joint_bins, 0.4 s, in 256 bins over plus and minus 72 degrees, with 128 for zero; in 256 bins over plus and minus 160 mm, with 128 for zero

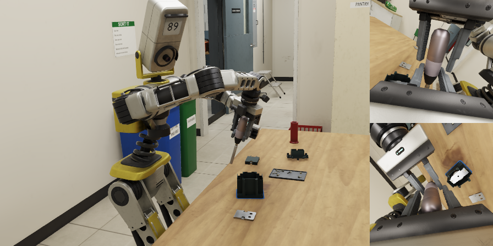R joints 108 -5 -102 78 -50 79 6, 339 121 244, -30 9 -95, 89 -32 -31, 54. L joints 37 74 -64 118 -15 47 -89, 330 121 215, 0 -100 -9, -95 -3 30, 35. Torso joints 399. Base. Camera 789 -1313 667, -42 87 -25, 90 42 -6

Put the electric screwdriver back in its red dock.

132 128 132 121 131 137 125 125 128 128 128 128 128 129 128 50 128 128 128 128
